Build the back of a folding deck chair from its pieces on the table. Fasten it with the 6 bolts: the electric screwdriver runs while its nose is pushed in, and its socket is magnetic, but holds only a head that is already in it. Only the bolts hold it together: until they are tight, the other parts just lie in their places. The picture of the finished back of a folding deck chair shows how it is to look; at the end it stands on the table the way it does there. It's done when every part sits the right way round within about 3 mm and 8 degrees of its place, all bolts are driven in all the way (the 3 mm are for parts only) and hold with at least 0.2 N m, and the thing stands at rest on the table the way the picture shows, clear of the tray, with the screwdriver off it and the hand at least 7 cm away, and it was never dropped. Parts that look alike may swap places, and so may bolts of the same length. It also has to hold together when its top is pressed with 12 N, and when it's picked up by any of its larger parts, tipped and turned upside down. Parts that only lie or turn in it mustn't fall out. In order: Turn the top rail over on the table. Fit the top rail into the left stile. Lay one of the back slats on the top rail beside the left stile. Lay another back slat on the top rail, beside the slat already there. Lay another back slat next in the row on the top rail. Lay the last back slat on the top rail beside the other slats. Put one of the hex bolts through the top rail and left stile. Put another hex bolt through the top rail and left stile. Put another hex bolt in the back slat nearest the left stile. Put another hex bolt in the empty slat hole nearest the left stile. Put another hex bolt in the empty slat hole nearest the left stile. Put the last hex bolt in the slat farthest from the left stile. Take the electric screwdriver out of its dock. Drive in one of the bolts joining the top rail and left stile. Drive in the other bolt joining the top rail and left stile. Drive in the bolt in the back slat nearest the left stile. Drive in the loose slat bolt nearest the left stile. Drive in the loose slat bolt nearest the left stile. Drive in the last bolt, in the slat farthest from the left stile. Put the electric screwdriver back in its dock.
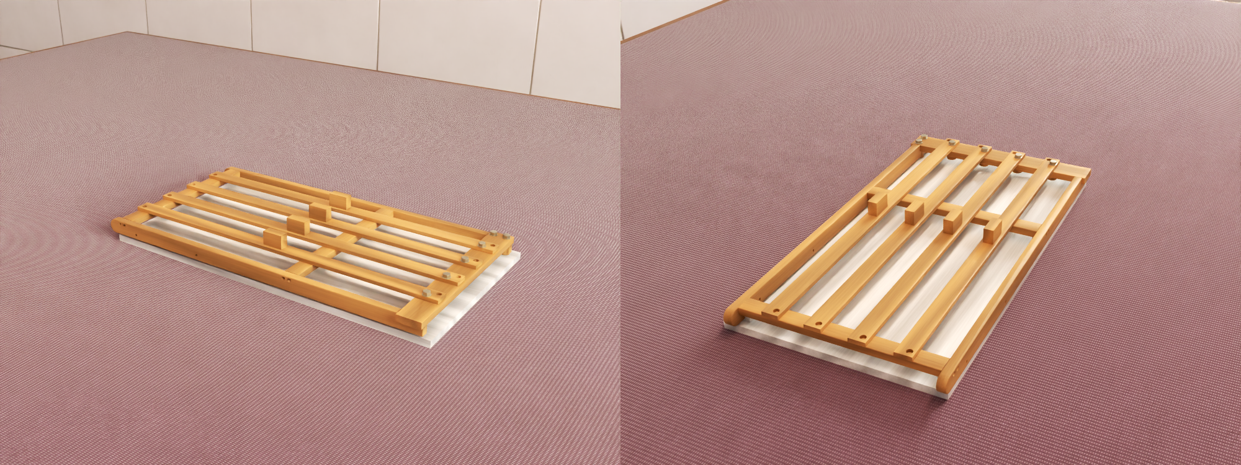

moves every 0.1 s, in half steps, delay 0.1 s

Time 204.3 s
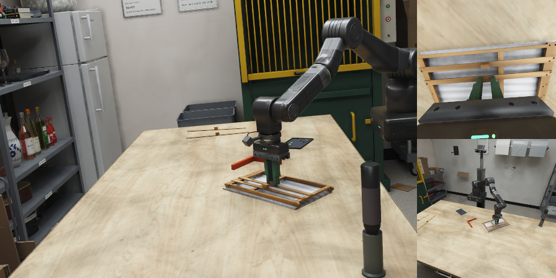C514 R536631623499600498436500577029e606524664

R502498502
hold
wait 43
R502494502
R502482502
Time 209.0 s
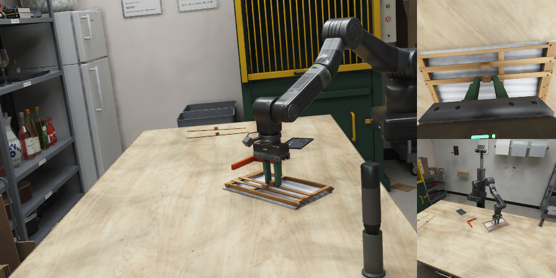C514 R536631623499600498436500577031e606524664

R501468508
R495452529500504502500
R490446553500506504505
R485460580499508506500
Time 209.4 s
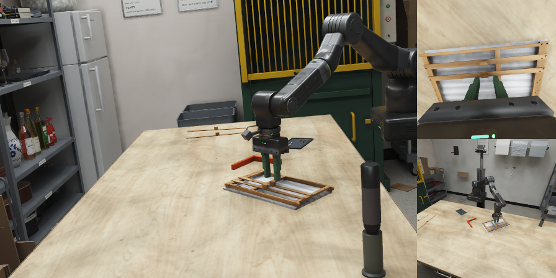C514 R535623628497600498438500578031e607516668

R485480596499510506500
R483494603501510506500
R485500602501510508497
R486502604501510508500
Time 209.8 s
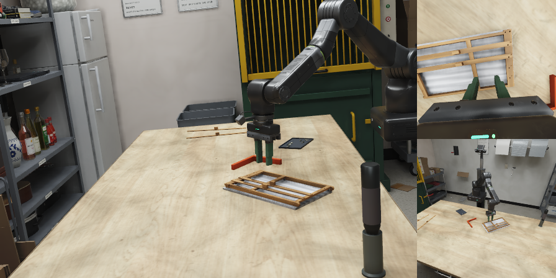C514 R532620648493600498444497583036e605506679

R484502604501510508500
R481500603501512508500
R481500601499512506500
R481498603499510506500
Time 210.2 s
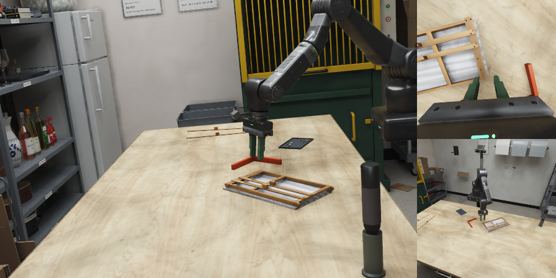C514 R527621671487599499451494587033e602501691

R484500604501510508500
R484500604501510508500
R483498602499510508500
R483496602499510506500
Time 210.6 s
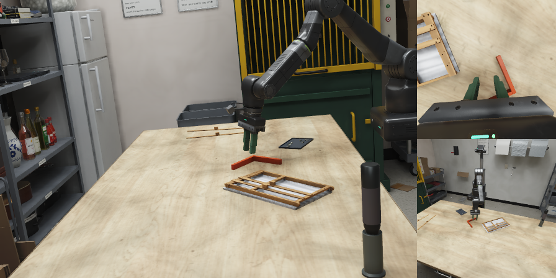C514 R524621691482598500457492590033e600499699

R483496602499510506500
R484498604499510508500
R484498604499510508500
R484498604499510508500
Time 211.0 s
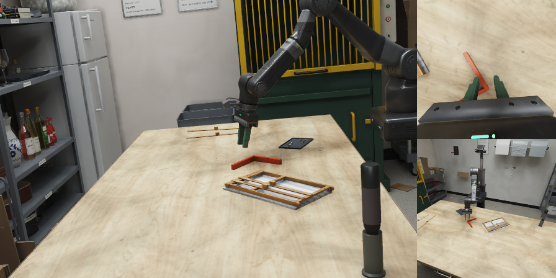C514 R519621714477597500465492593033e598497712

R484500604499510508500
R486500604499510506500
R485498602499510506500
R485494600499510508500
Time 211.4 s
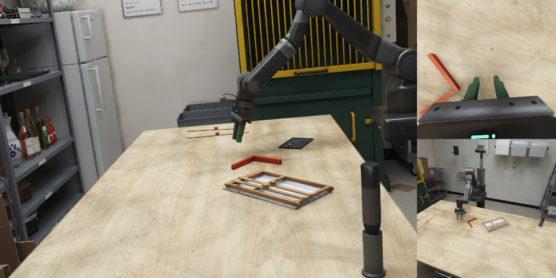C514 R515621740471596501473491596033e595498728

R485494600497510508500
R483498602497510508500
R479500603499510506500
R481498601499510506500
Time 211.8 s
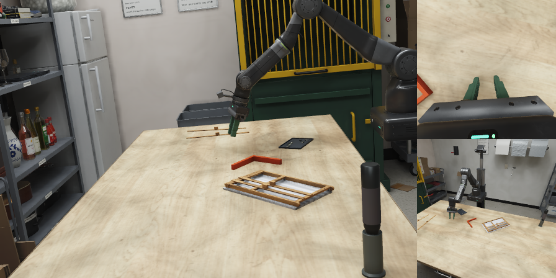C514 R511621762466594501481492598033e593501741

R483496601497510508500
R485498600497510508500
R485498600497510508500
R483496601497510508500
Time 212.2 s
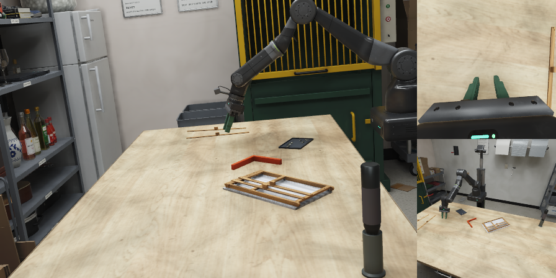C514 R507620782461592501488494599033e593504751

R479494601497510508500
R481496599497510506500
R483498599497510506500
R485500598497508508500
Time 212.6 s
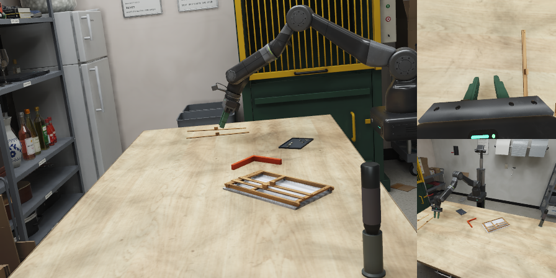C514 R502620807456590502497497600033e592514767

R485502598497508508500
R484502594497508508500
R485504582497508506500
R492508551498506504500
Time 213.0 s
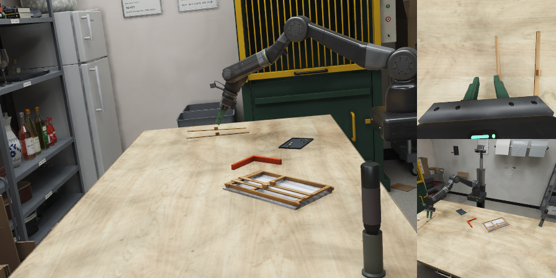C514 R499621827451587502503499600033e592523776

R498510522
R499508506
R500506504
hold
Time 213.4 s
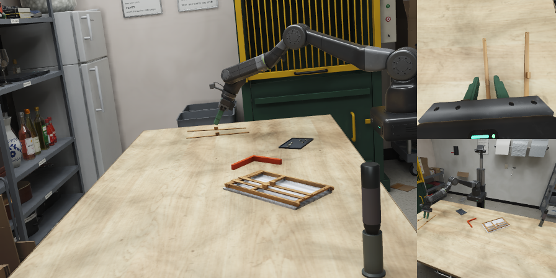C514 R497623834450587502505500600033e591530780

hold
hold
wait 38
R502498498
R502506498
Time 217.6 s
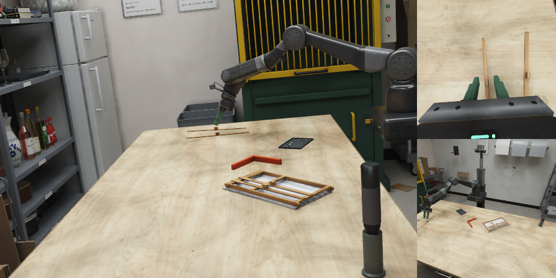C514 R497624835450587503505500600033e591530780

R504518498
R506534497
R508544497500502502500
R506538497
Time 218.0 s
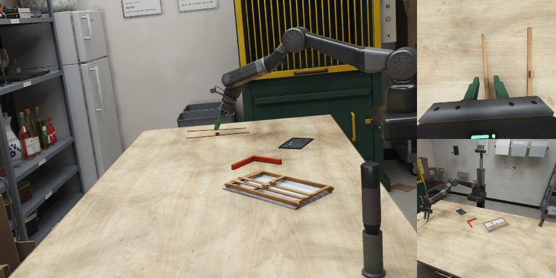C514 R498631834450586503506500600033e590533781

R504520498
R502510498500500500500
R502506498
R502502498
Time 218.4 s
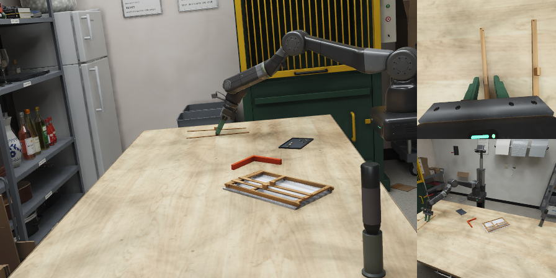C514 R498635834450586503506500600033e590536781

hold
R502498498500500500497
R502498498500500500496
R502498498500500500509
hold
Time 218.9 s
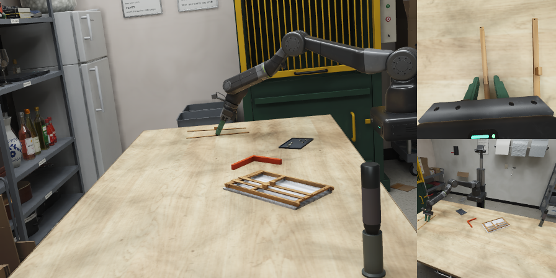C514 R498635834450586503506500600029e590536781

R502496498500500500497
hold
hold
R502498498500500500497
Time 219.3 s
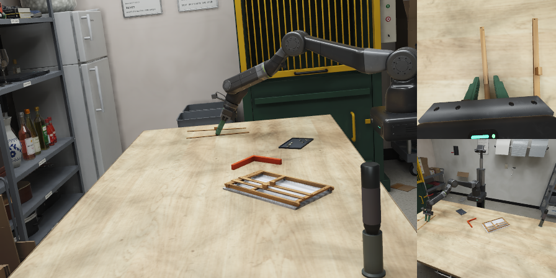C514 R498635834450586503506500600028e590536781

R502498498500500500497
hold
hold
R502498500500500500497
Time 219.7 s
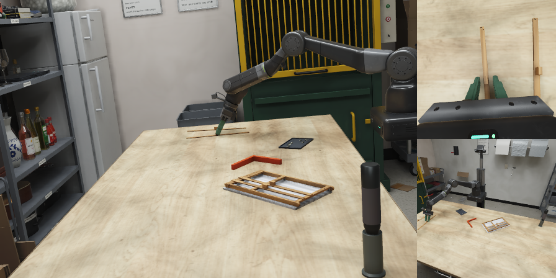C514 R498635834450586503506501600023e590536781

R502498500500500500497
hold
hold
R500496498500500502497
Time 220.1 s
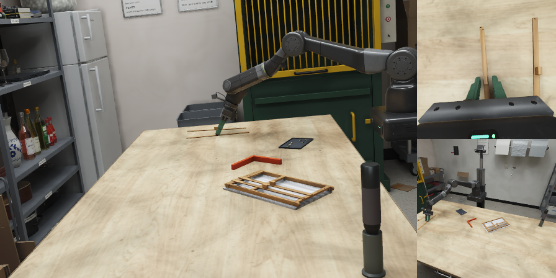C514 R498635834450586502506501600026e590536781

hold
R502498498
R502498498502500500496
hold
